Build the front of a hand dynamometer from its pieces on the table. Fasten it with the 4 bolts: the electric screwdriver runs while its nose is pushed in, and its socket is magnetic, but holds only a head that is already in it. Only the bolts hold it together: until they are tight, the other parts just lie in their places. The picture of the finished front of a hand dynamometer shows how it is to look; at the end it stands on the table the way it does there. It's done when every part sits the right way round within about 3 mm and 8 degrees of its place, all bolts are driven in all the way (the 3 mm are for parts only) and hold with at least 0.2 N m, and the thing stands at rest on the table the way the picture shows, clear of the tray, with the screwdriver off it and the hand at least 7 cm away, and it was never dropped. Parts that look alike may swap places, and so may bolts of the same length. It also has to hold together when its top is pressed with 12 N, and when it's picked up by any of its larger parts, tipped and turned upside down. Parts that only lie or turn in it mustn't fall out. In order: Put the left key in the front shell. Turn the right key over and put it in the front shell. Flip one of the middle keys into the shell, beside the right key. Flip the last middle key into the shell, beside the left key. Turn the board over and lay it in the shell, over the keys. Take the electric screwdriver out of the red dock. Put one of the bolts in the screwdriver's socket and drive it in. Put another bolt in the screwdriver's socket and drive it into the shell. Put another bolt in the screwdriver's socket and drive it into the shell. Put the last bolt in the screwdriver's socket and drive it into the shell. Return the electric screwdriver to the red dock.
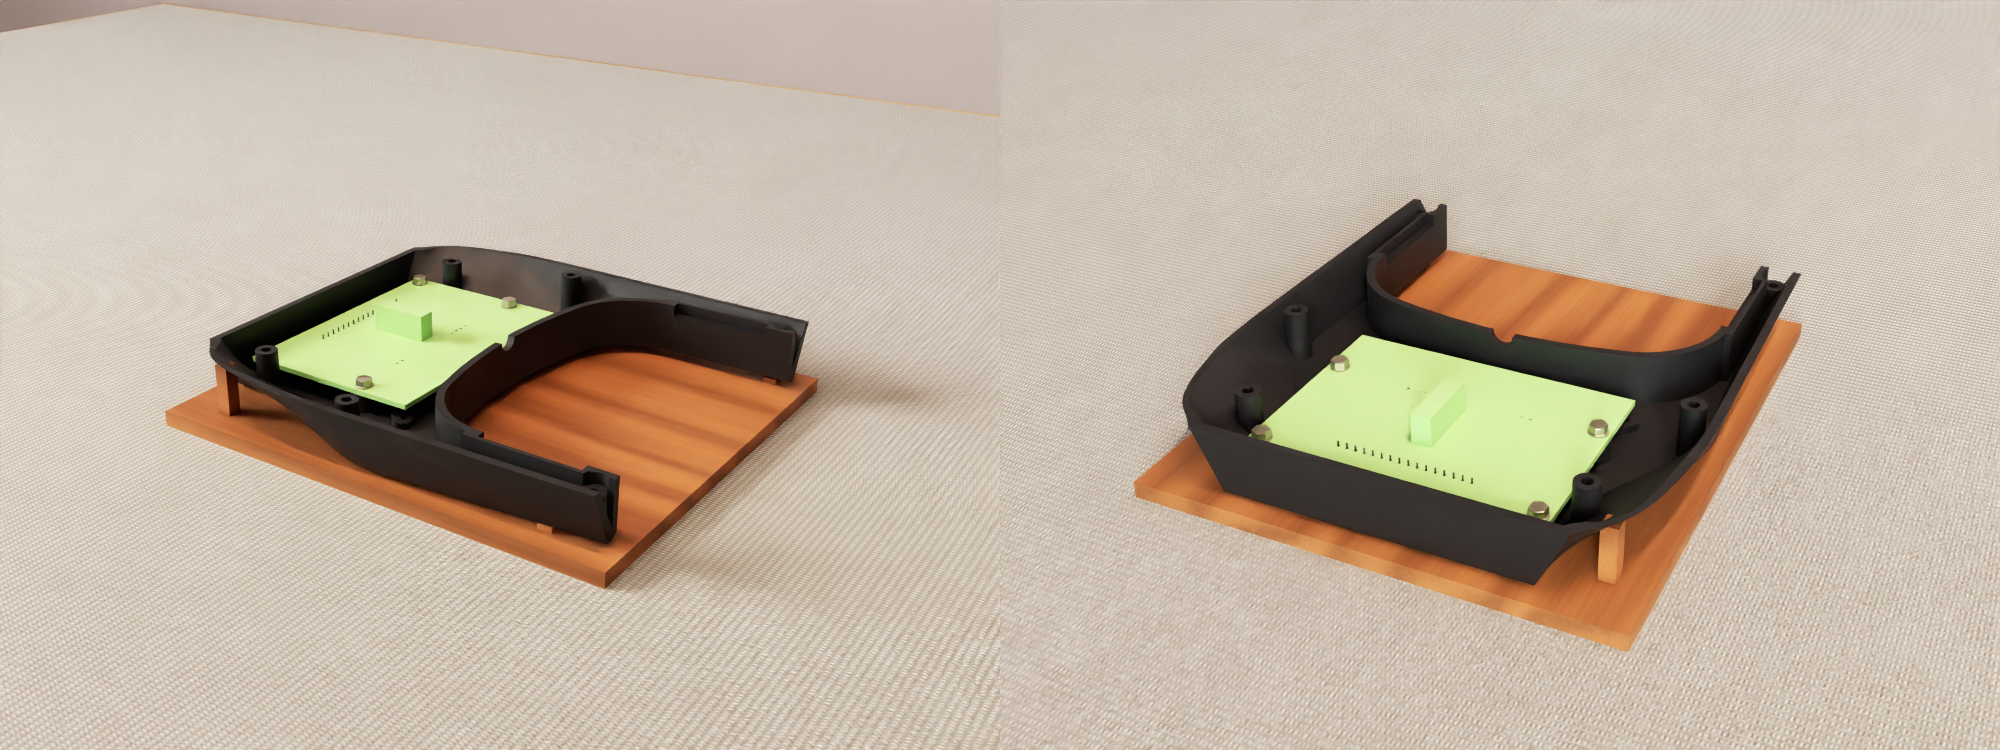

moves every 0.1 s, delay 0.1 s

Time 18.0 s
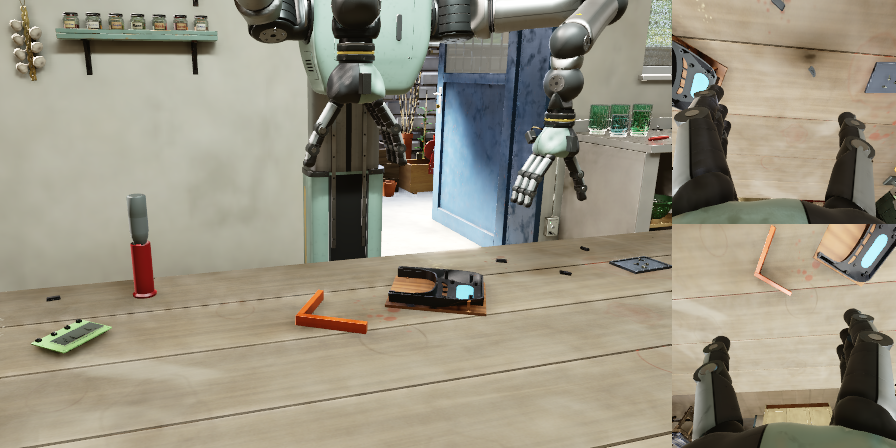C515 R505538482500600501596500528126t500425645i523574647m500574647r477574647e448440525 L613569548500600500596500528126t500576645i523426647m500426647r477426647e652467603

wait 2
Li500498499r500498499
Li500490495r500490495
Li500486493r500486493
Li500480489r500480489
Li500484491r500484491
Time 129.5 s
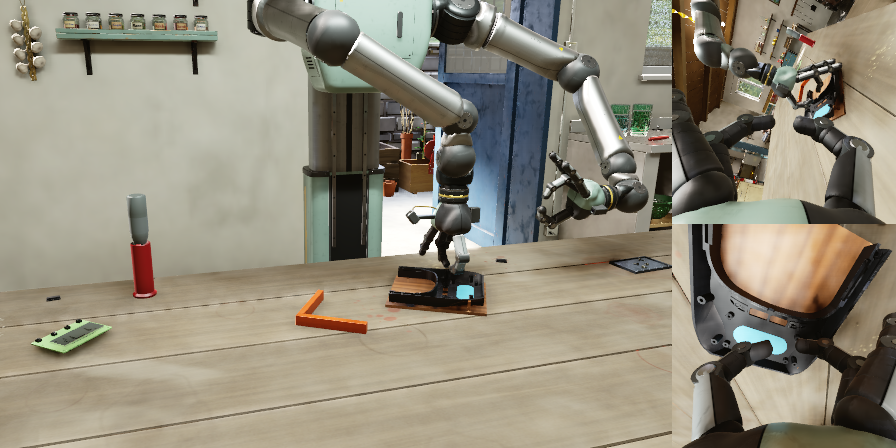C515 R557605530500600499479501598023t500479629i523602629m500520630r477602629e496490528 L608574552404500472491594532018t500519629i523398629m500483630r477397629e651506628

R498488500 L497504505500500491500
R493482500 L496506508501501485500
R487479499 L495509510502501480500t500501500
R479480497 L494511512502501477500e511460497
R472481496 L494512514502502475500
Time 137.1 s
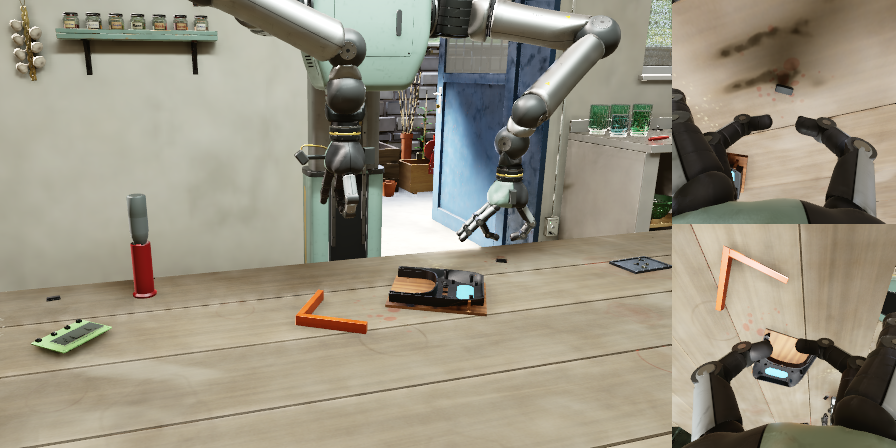C515 R502573521500600499479501598024t500479629i523602629m500520630r477602629e438464520 L598603576500600499600500494024t500521629i523398629m500480630r477397629e651486604

L496499502500525500500e499504499
L496499502500525500500
L497499502500524500500
L497499501500523500500
L497499501500519500500
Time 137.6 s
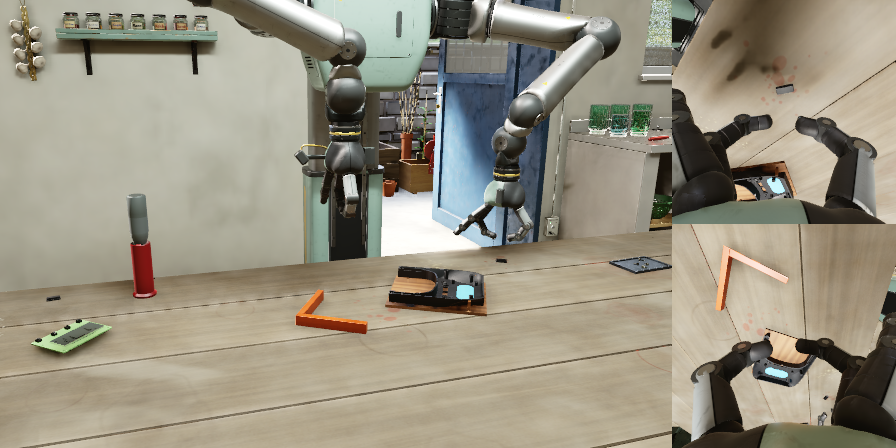C515 R502573521500600499479501598024t500479629i523602629m500520630r477602629e438464520 L596603577500600499586500449024t500521629i523398629m500480630r477397629e651486603

L497499501500514500500
L498499501500509500500
hold
hold
hold
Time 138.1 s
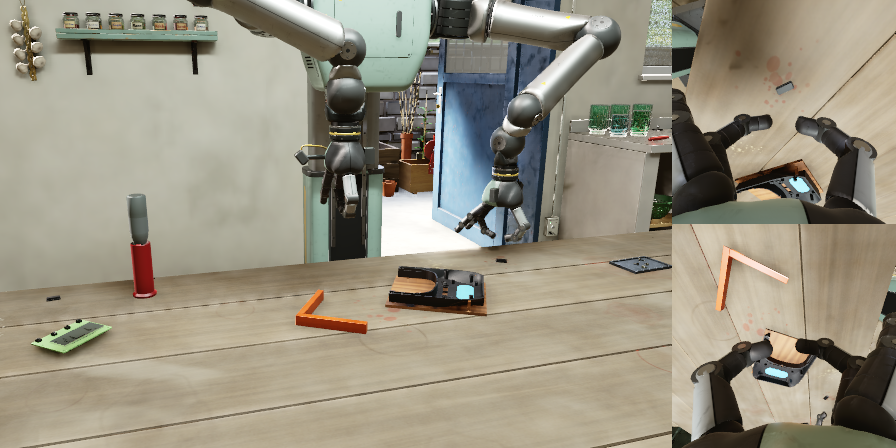C515 R502573521500600499479501598024t500479629i523602629m500520630r477602629e438464520 L595602577500600500572500430024t500521629i523398629m500480630r477397629e650486602

hold
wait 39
L500500501500502500500t500497500m500503500
L500500501500505500500t500498500i500501501m500503499r500501502
L500501502500510500500t500496499i500506505m500505498r500505504
L500502502500515500500m500504498r500506505e500503502
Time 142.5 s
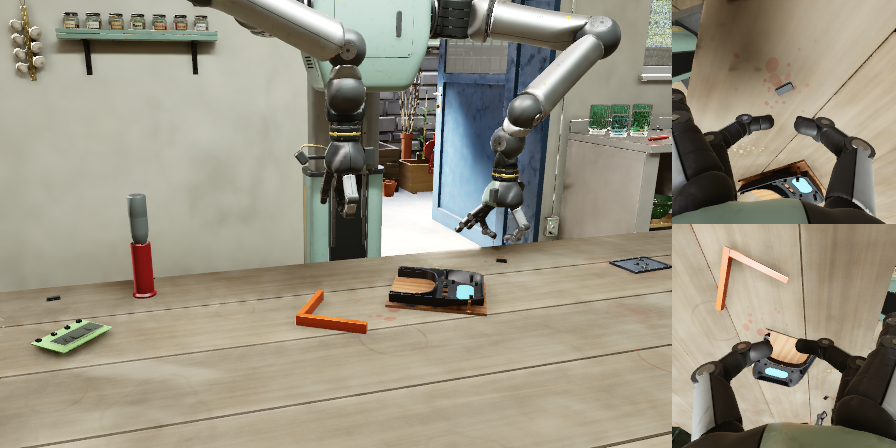C515 R502573521500600499479501598024t500479629i523602629m500520630r477602629e438464520 L595603577500600500568500427020t500520628i523398630m500482630r477397629e650486602

L501502503499519500500t500497499i500506505m500504499r500508507
L502502504499521500500i500506505r500505504
L502503504500521499500t500501501i500494495m500498502r500495495
L502502503500522499500i500493494r500494495
L501502502500522500500
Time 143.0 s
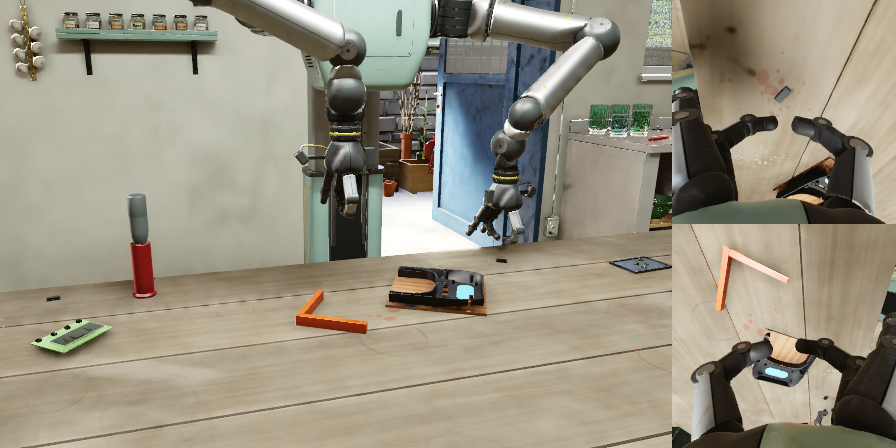C515 R502573521500600499479501598024t500479629i523602629m500520630r477602629e438464520 L596604578500600500537500407014t500517628i523402634m500485629r477406636e650487604

L501502502500522500500r500495496e502506506
L501503503500522500500r500495496
L501503504500522500500
L501503503499521500500r500496496
L501505502500519500500r500497497
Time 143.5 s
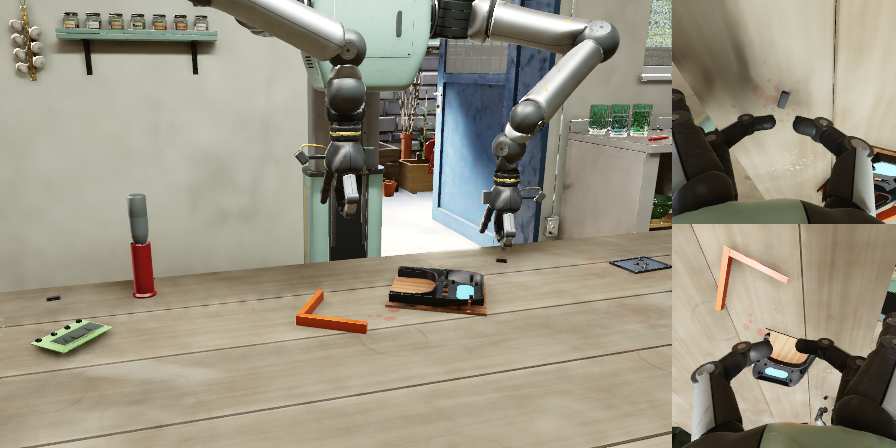C515 R502573521500600499479501598024t500479629i523602629m500520630r477602629e438464520 L597606579500600500500500400017t500519629i523397629m500484630r477400632e651488605

L501508502500515500500
L501512502500510500500
L500513502500505500500r500497498
L499510501
L499506501r500496497
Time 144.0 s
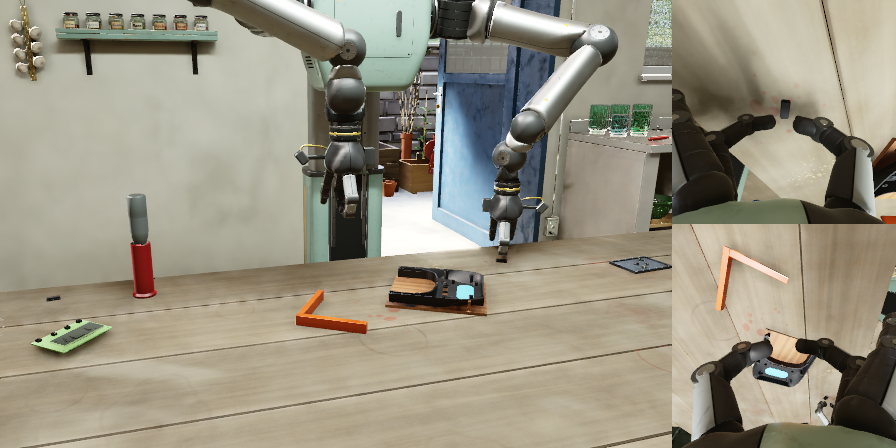C515 R502573521500600499479501598024t500479629i523602629m500520630r477602629e438464520 L598612580500600500476500403017t500519629i523397629m500484630r477400631e650490605

Lr500498498
hold
hold
Lr500498498
Lr500497497
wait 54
L499500501
L499505501
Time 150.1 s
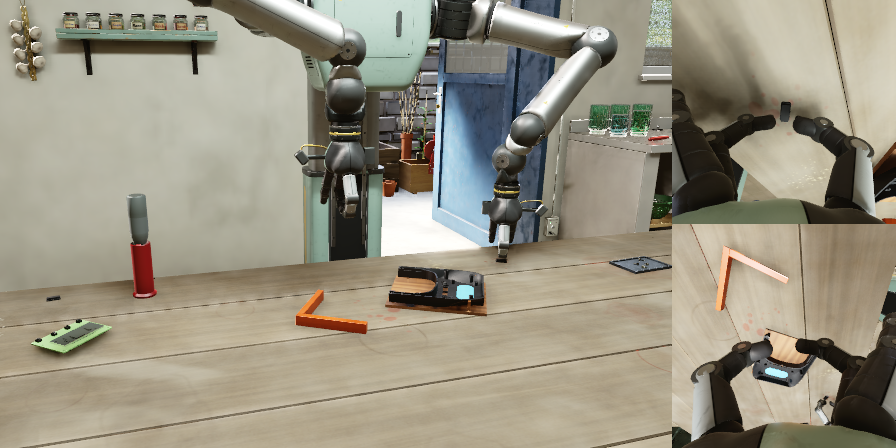C515 R502573521500600499479501598024t500479629i523602629m500520630r477602629e438464520 L598613580500600500476500403017t500519629i523397629m500484630r477400631e650491604

L499509501500501500500e498509503
L499508501
L500506501e499508505
L500503500
L500502501
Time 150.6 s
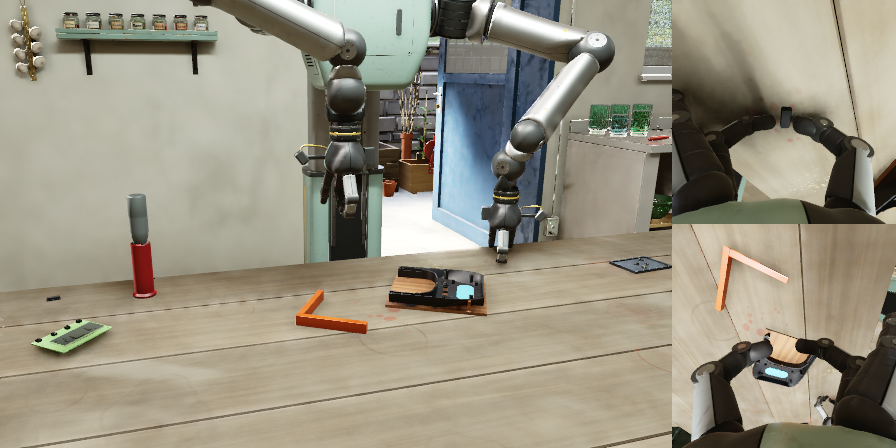C515 R502573521500600499479501598024t500479629i523602629m500520630r477602629e438464520 L598617580500600500475500403017t500519629i523397629m500484630r477400631e649495606

hold
Lr500498498
hold
Lr500497497
hold
Lm500499501
Lr500496496
Lt500498500m500502500r500497497
Lt500495500m500505500r500498498
hold
Lm500505500
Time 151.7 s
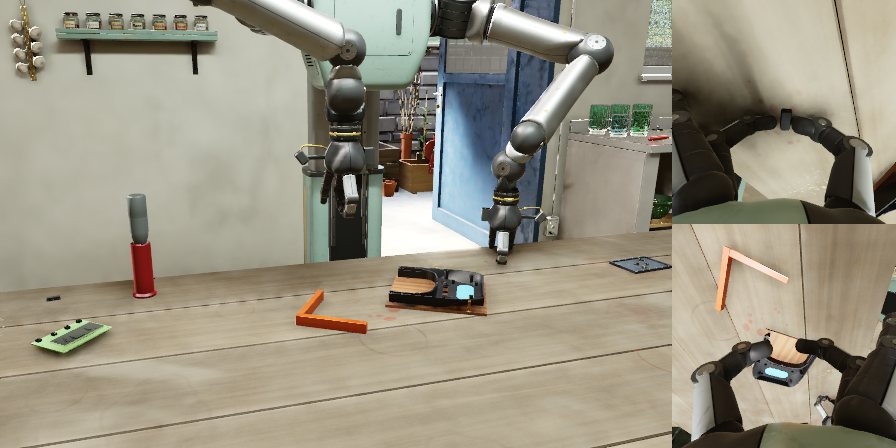C515 R502573521500600499479501598024t500479629i523602629m500520630r477602629e438464520 L598617580500600500475500403015t500517629i523397629m500485630r477399631e649495606

Lt500497500m500505500
Lt500497500m500505500
Lt500497500m500502500
Lt500500499i500501501m500502499
Lt500499498i500506505m500504497r500501501
Lr500503503
Lt500498499i500506505m500505498r500505504
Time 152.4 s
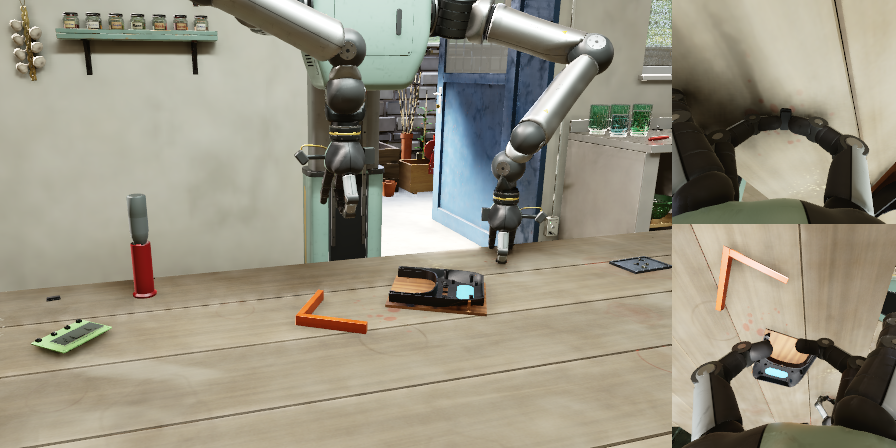C515 R502573521500600499479501598024t500479629i523602629m500520630r477602629e438464520 L598617580500600500475500403006t500514629i523398630m500490630r477400631e649495606

L499499500499500500500t500497499i500506505
Li500506505r500505504
L499500499i500506505m500504498r500506504
Li500506505r500506505
Li500505504r500506505
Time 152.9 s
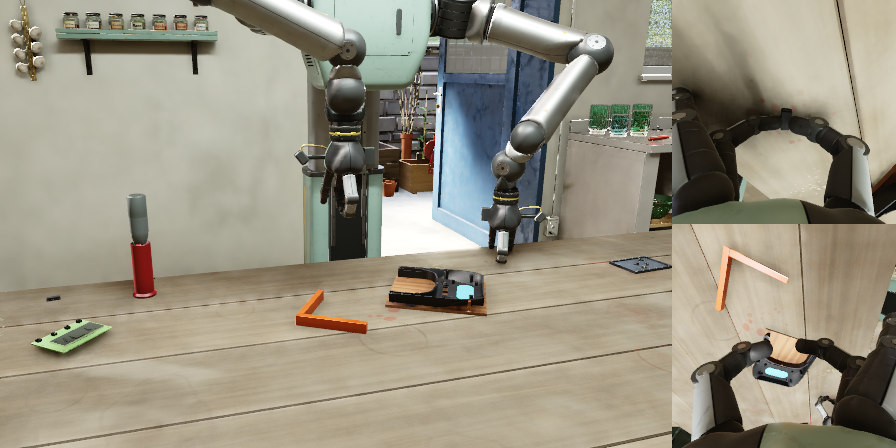C515 R502573521500600499479501598024t500479629i523602629m500520630r477602629e438464520 L598617580500600501475500403006t500514629i523402633m500490631r477402633e649495606

Lr500506505
Lr500505503
hold
hold
hold
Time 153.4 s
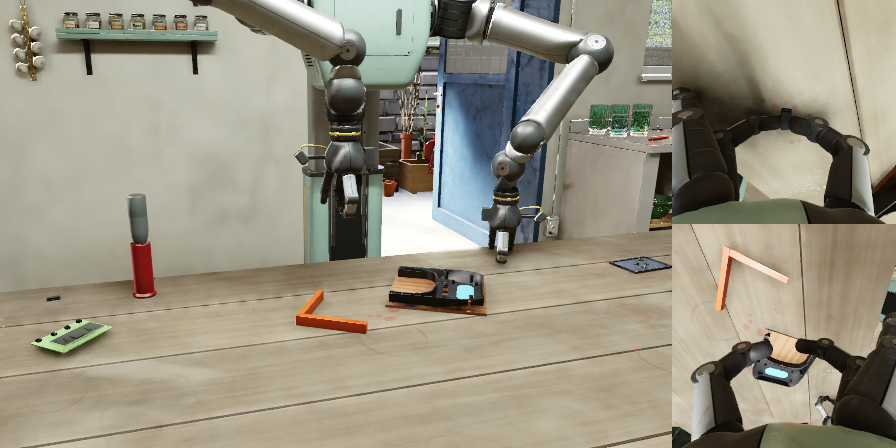C515 R502573521500600499479501598024t500479629i523602629m500520630r477602629e438464520 L598617580500600501475501403006t500514629i523403634m500490631r477404635e649495606

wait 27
R500500501500501500500t500498500m500502500 Lm500506497
R500500502501504500500t500496500m500504500 L499499498t500495497i500504503m500509494r500503503
R501500502501508501500 L499496498t500494497i500506504m500510494r500505504
R502501504502513501500 L499489498t500493497i500506504m500511494r500505504
R503501506503518501500 L500480500i500504503r500505504
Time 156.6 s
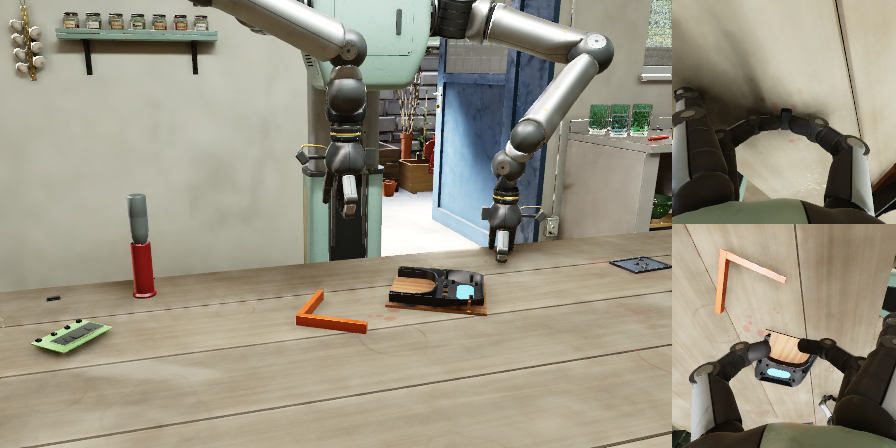C515 R502573521499600500485500599029t500476629i523602629m500523631r477602629e439464520 L598616580500600501475501403006t500514629i523406636m500490630r477405636e649495606

R503501506503521501500 L499470501i500501500
R504502507503522502500 L498465501499499501500
R504502507503522502500 L496467499499497504500i500499499m500511493
R504502507503522502500 L494474496499495507500i500504502r500501501
R503503507503523503500 L491481494498493510500i500506504
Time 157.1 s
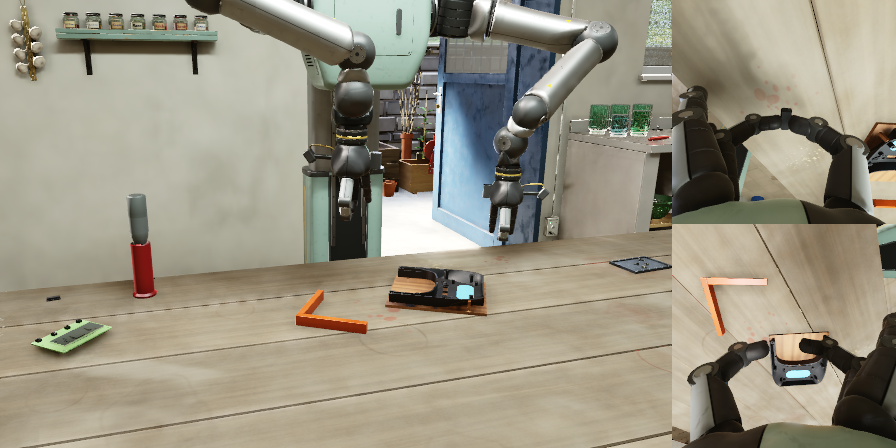C515 R505574525497600506523495597031t500475629i523602629m500524631r477602629e441468519 L597602579497600499477498403006t500514629i523412640m500490631r477411640e653488611

R504502507503522503500 L489488493497492513500i500506503
R504502507503522503500e508504499 L488491492498491514500i500504502
R503502506503522504500 L488492492498491514500i500501500e504496516
R504503506503522504500e507506499 L487493491498491515500i500502501
R503503507503522504500 L487493492499491515500i500503501e504503517
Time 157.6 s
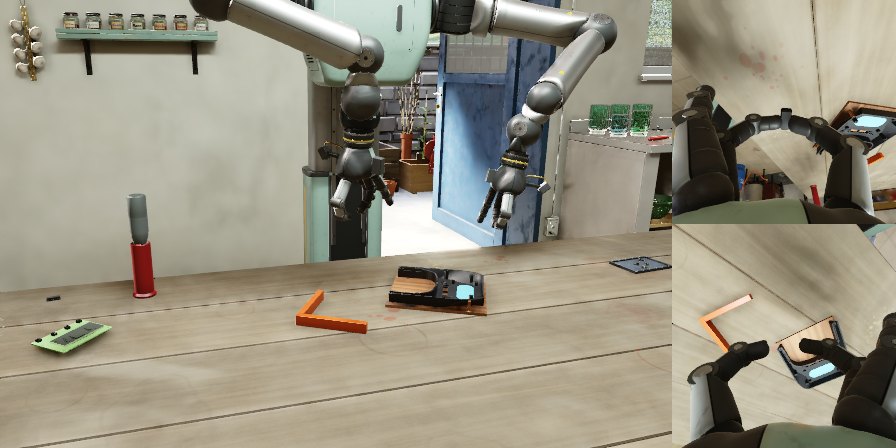C515 R507575528495599513561492579031t500475629i523602629m500524631r477602629e445471519 L591594575476597493494491401006t500514629i523418644m500490631r477413641e656483621

R504499506502522504500 L488490491499491515500
R504502507502522505500e510498499 L488492491499491515500
R503505508503521505500 L488494493500491516500i500502501e501502507
R504501506503521505500 L488492492501492516500
R504501506502522506500 L488492490501492515500
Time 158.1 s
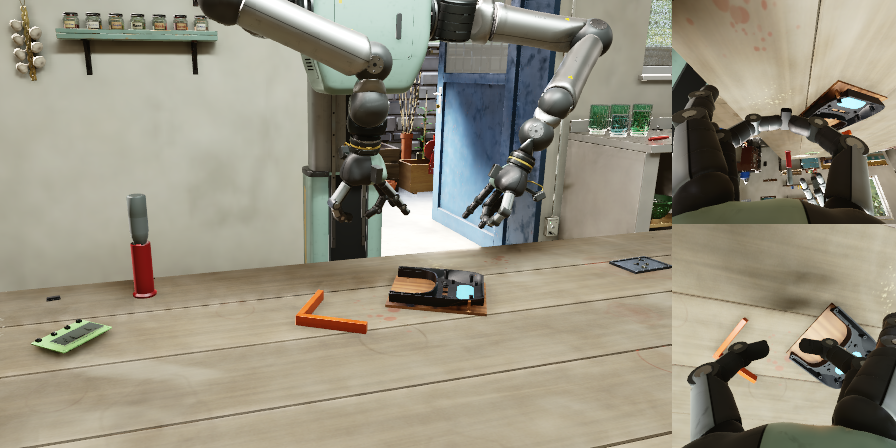C515 R509578531493598520588496547031t500475629i523602629m500524631r477602629e449472518 L584591570451586486513491401006t500514629i523421645m500490631r477413641e658485629

R502504507502521506500 L487494493502492515500
R503502507502521506500e510499499 L487493492502493516500
R503502506502522506500 L488493492502493516500
R504502506502521507500e509502500 L488493492502493516500
R503503507502521507500 L487493492503494516500
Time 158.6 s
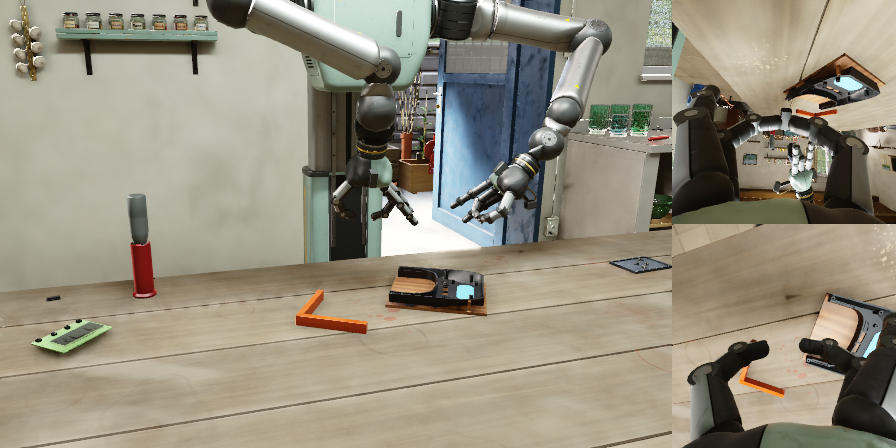C515 R512579534492596527599506508031t500475629i523602629m500524631r477602629e453474518 L578587565431569480529501404005t500514629i523423645m500490631r477413641e657486630

R503501506502521507500 L487493492503494516500
R503502506502521508500e508506500 L486493491503494516500
R503503507502521509500e513499500 L486493492504495516500e495511491
R504502507501520508500 L487493492504496516500
R504502507501521508500e509503501 L487493492504496516500
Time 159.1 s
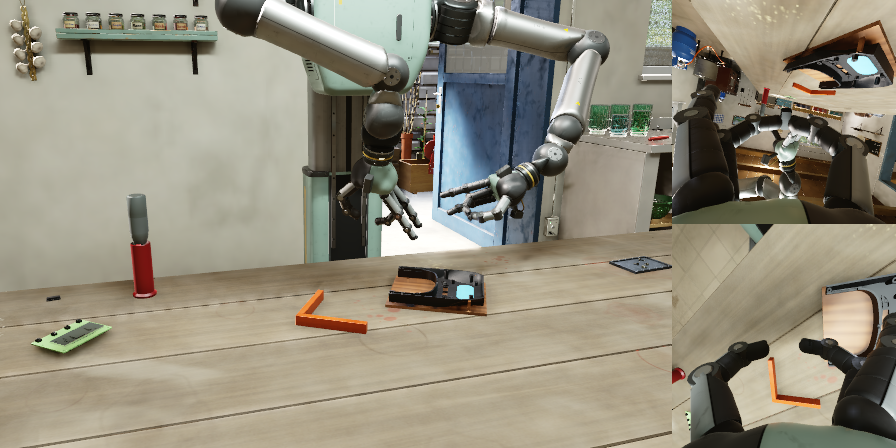C515 R514580538490593534593521470031t500475629i523602629m500524631r477602629e457477518 L571583560416547475536517408005t500514629i523423645m500490631r477413641e656492628

R503504507502521509500 L486495492504496516500e493518492
R503502506501520509500e510504500 L486493491504496516500
R503503507501520510500e512499500 L486494492505497516500
R505500506501520510500 L486492491505498517500
R504502507501520510500 L485494492505499517500
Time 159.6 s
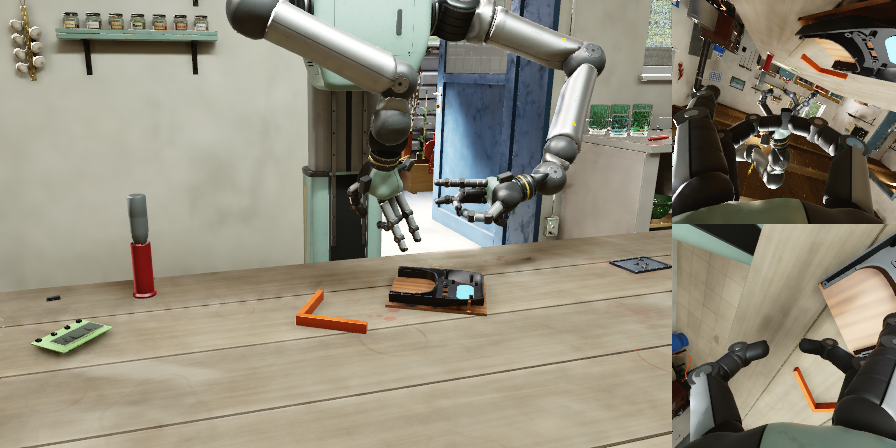C515 R516582541488591540570536438031t500475629i523602629m500524631r477602629e462478518 L564578554407522472534535413005t500514629i523423645m500490631r477413641e652500624

R503502507501519510500 L485494491504499514500
R503502506501519510500 L482496491504499511500
R505502507501517509500 L478497492502499508500
R508501507500515508500 L474497493501499505500
R513501507500510506500e516503502 L473498493
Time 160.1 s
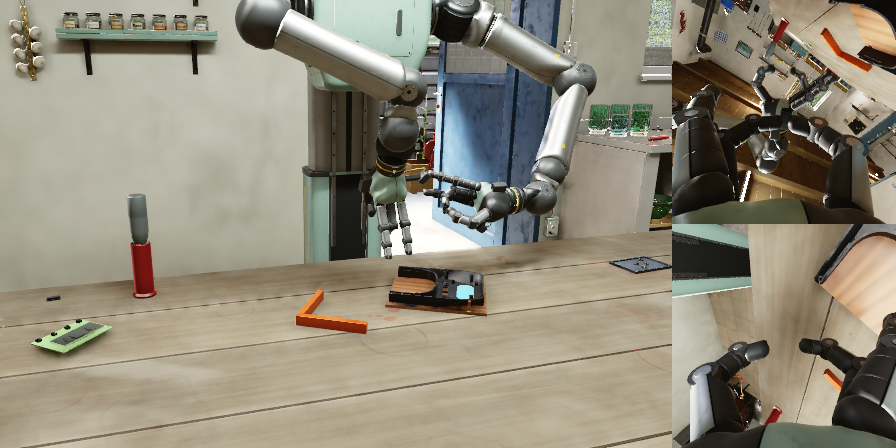C515 R519583544487588546536548420031t500475629i523602629m500524631r477602629e465483519 L555576549404501472525549417005t500514629i523423645m500490631r477413641e646512620

R515501506500505503500 L475499494
R513499505500502501500 L482499496
R509499504 L487499497
R504500503 L493499499
hold
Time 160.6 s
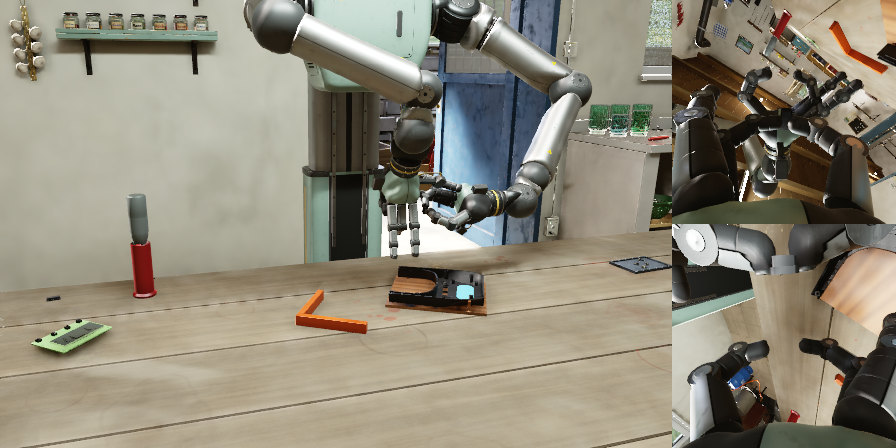C515 R526583547486587548524550417031t500475629i523602629m500524631r477602629e472485520 L544575546404499471524550417005t500514629i523423645m500490631r477413641e643517617

hold
L499500501
hold
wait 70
R495499500501498497500
R491498499501495494500
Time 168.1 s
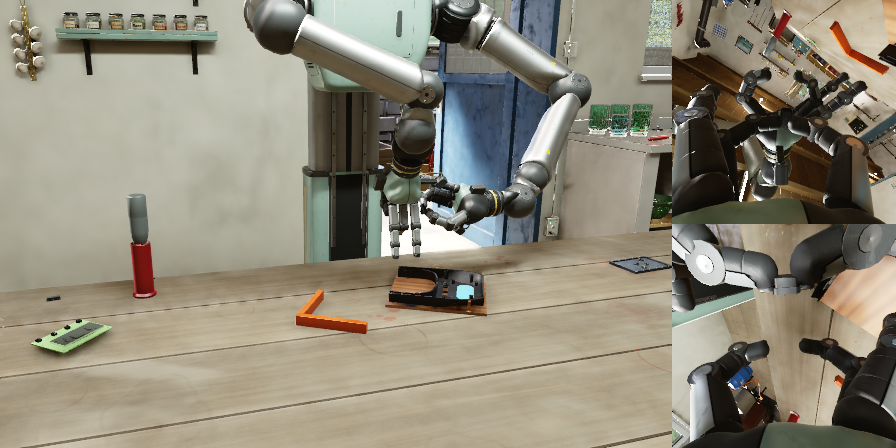C515 R527583547486587548524550417031t500475629i523602629m500524631r477602629e472485520 L543575546404500471525550417005t500514629i523423645m500490631r477413641e643517617

R484498496502491490500
R478499494503487486500
R475499493503485483500
R474498493503484482500
R476498493503484482500
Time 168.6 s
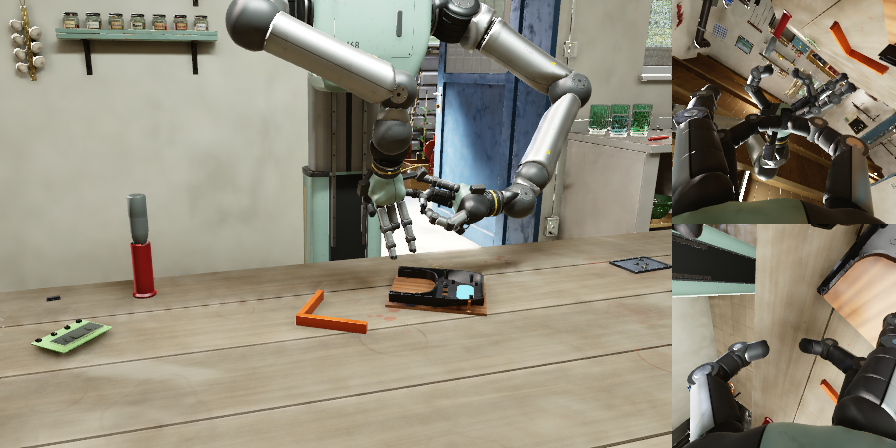C515 R518583545495587550549545426031t500475629i523602629m500524631r477602629e458483518 L543575546404500471525550417005t500514629i523423645m500490631r477413641e643517617

R479498494502484482500e470492502
R485498495501484482500
R490497497500484481500
R495498499499484481500
R497498499499484481500
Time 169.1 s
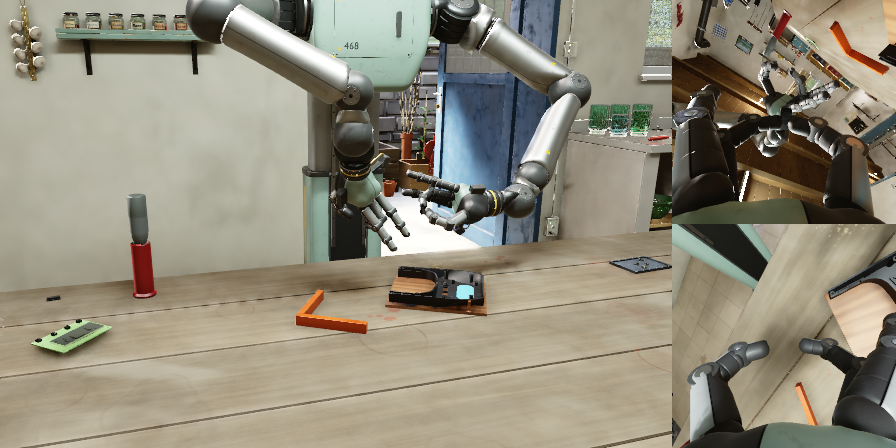C515 R509582541509584553581525447031t500475629i523602629m500524631r477602629e442480520 L543575546404500471525550417005t500514629i523423645m500490631r477413641e643517617

R498498499499485481500
R499498499498485481500
R498499500497485481500
R498499500496485480500e487498504
R498498500496486480500
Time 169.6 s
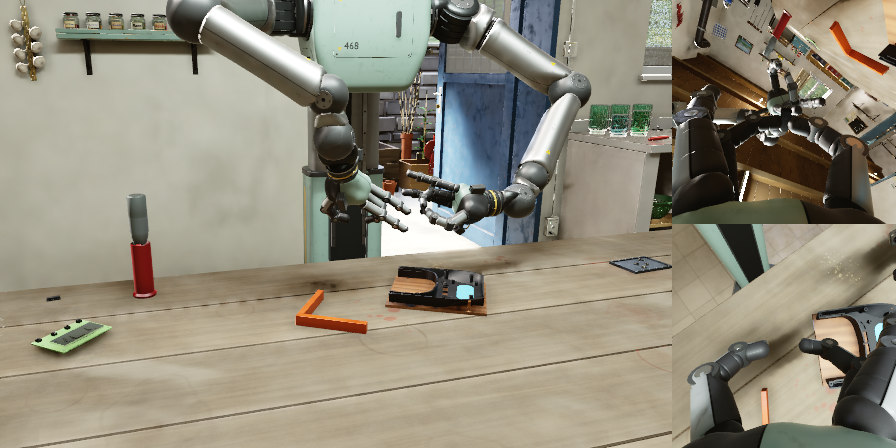C515 R509581541523580555596491474031t500475629i523602629m500524631r477602629e433480522 L543575546404500471525550417005t500514629i523423645m500490631r477413641e643517617

R499498499495486480500
R498499500494486481500
R498498499494486481500
R498498499493487480500
R498498500492487480500
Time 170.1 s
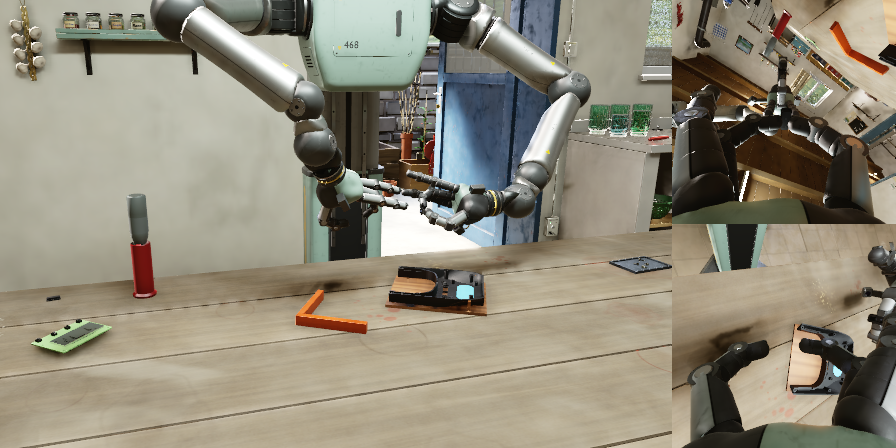C515 R509581540536574556589455502031t500475629i523602629m500524631r477602629e426479525 L543575546404500471525550417005t500514629i523423645m500490631r477413641e642517616

R498498500492487481500
R499499500491488481500
R499499500491488480500e492500504
R498498500491488481500
R498498499489489481500
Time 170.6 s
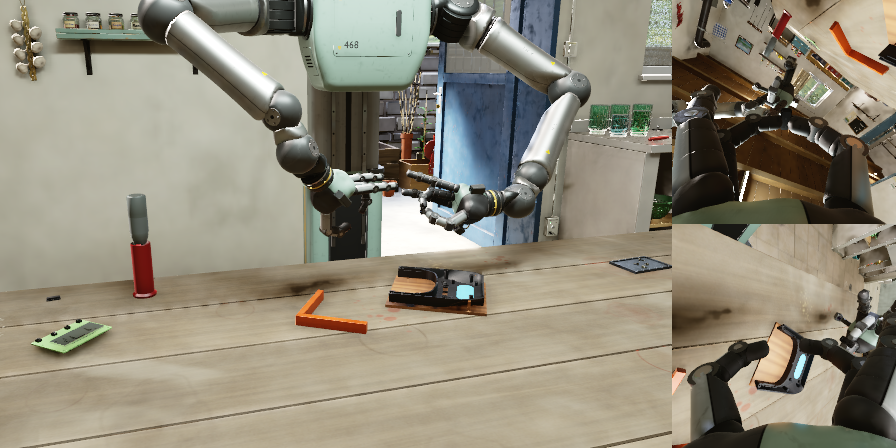C515 R508580540549567555563429530031t500475629i523602629m500524631r477602629e419480528 L543575546404500471525550417005t500514629i523423645m500490631r477413641e642517616

R498499500489489481500
R499499500488489481500e490508507
R499499499488490481500
R499498499487491481500
R498498500487491481500
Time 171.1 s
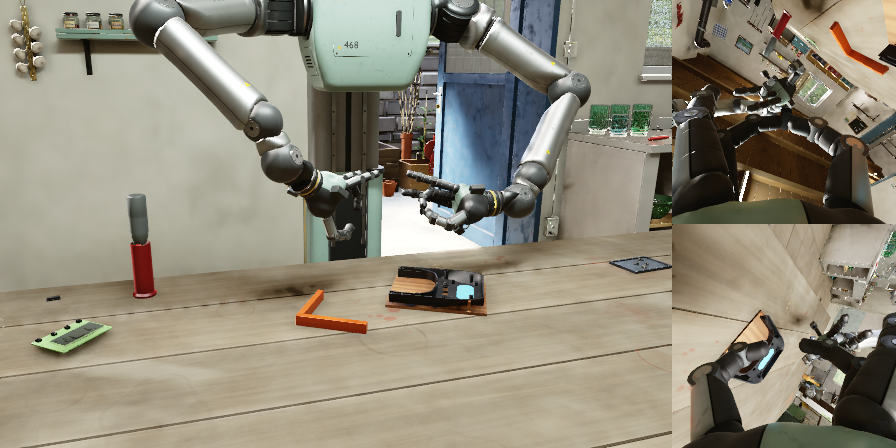C515 R508579539561559554527421556031t500475629i523602629m500524631r477602629e414482531 L543575546404500471525550417005t500514629i523423645m500490631r477413641e643517616

R498498501487491481500
R499499500486492482500
R499499500485493482500
R499498500485493482500
R499498500484493482500e492511508
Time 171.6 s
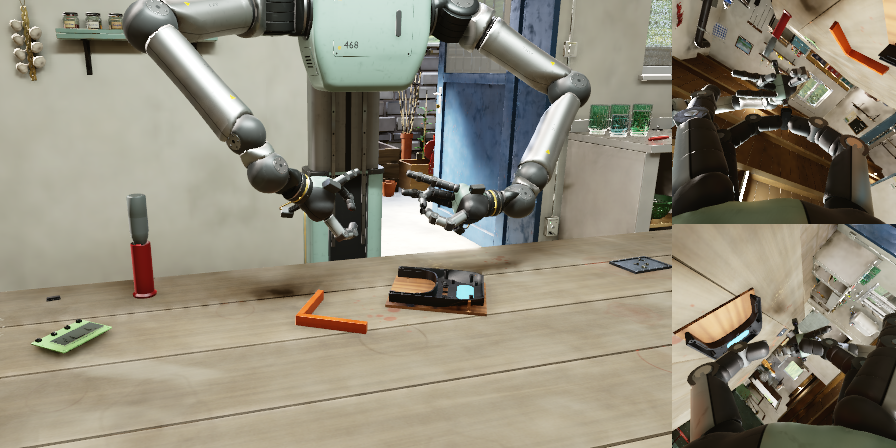C515 R508579538571549550491436576031t500475629i523602629m500524631r477602629e410485534 L543575546404500471525550417005t500514629i523423645m500490631r477413641e643517616

R499499500484494482500
R498499500484494482500
R499498500483495482500
R499499500483496483500
R499499500483496484500
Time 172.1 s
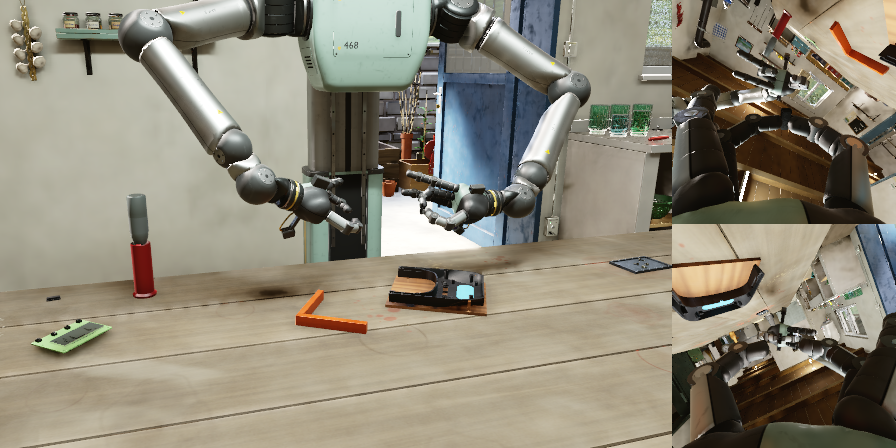C515 R507578538580538546464469588031t500475629i523602629m500524631r477602629e406489538 L543575546404500471525550417005t500514629i523423645m500490631r477413641e643517616

R499499500482496484500
R499499500482497483500
R499499501482498483500
R500498500482498484500
R501498500481499485500
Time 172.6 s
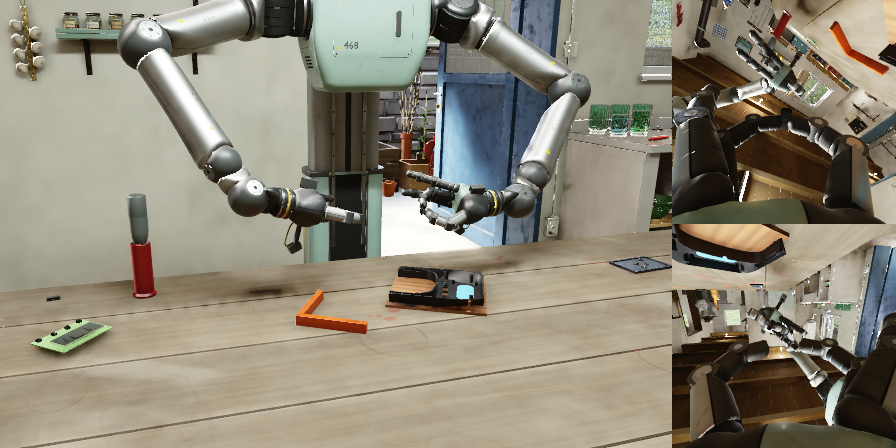C515 R507577537587526541455512588031t500475629i523602629m500524631r477602629e405493540 L543575546404500471525550417005t500514629i523423645m500490631r477413641e643517616

R503498501480499485500
R508498503480500485500
R513499504481501485500
R518499506480501485500
R522499506480502486500e514516497
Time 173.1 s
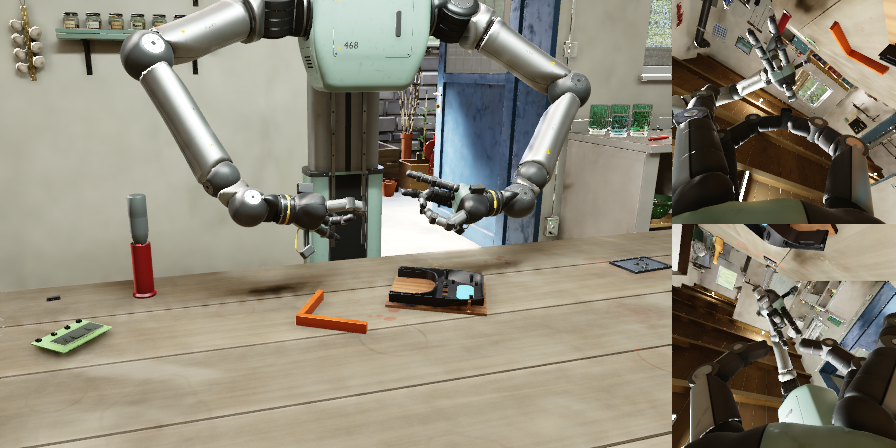C515 R509577537592516536461550577031t500475629i523603629m500524631r477602629e405499542 L543575546404500471525550417005t500514629i523423645m500490631r477413641e643517616

R524499507481502486500
R524498508482502487500
R524498508485503490500
R526499509489503493500
R526499509494501497500
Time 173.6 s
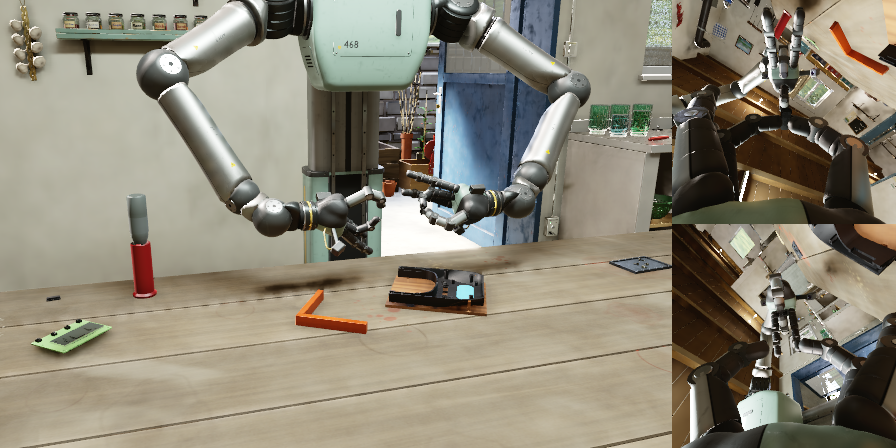C515 R523576540596502529482583552031t500475629i523603629m500524631r477602629e413507541 L543575546404500471525550417005t500514629i523423645m500490631r477413641e642517616

R527499509498500499500
R526499508
R524499508
R518499506
R512500505
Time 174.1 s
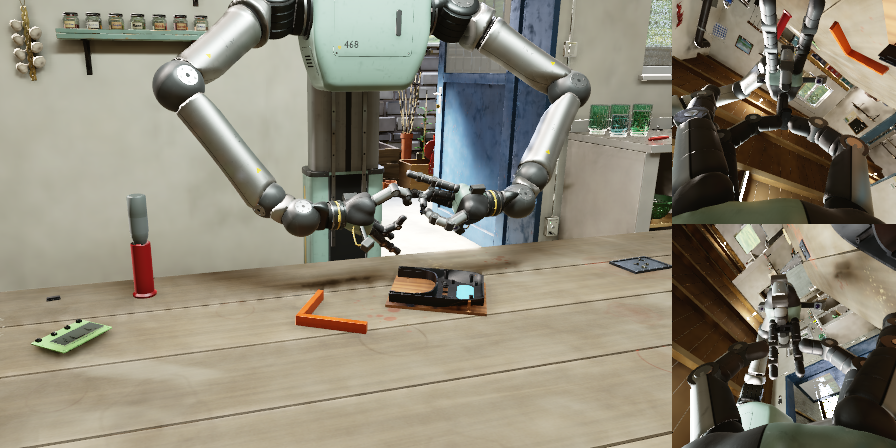C515 R537576545596500528486587548031t500475629i523603629m500524631r477602629e421512539 L543575546404500471525550417005t500514629i523423645m500490631r477413641e642517616

R506500503
hold
hold
hold
hold
R500499501
hold
hold
hold
hold
hold
hold
hold
hold
hold
hold
hold
hold
Lt500493496
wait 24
Rt500505500m500497500
Rt500506500m500495500
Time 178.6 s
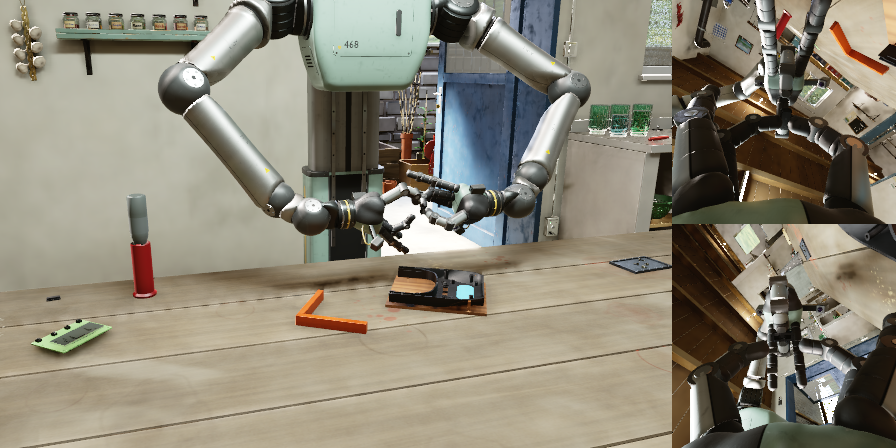C515 R541576546596501528485586548031t500475629i523603629m500524631r477602629e423513538 L543575546404500471525550417005t500514629i523423645m500490631r477413641e642517616

R501499501
R502500501m500495500
R503500501t500502500m500495500
R503499501t500502500m500495500
R503499502t500503500
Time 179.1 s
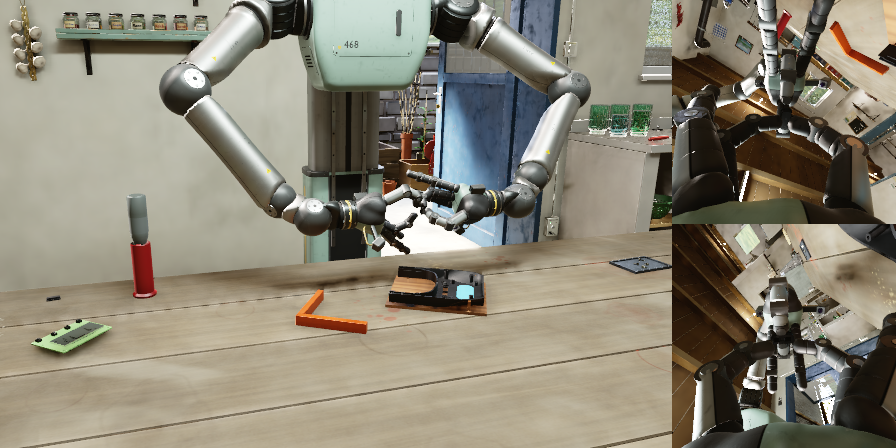C515 R542576546596501528485587548018t500481629i523603629m500517631r477602629e423514538 L543575546404500471525550417005t500514629i523423645m500490631r477413641e642517616

R503499502t500503500
R503499502t500501499i500499501m500497499r500499501
R503499501t500503498i500496503m500493497r500496503
Rt500505497i500494505m500490495r500494505
Rt500501501i500501499m500502501r500501499
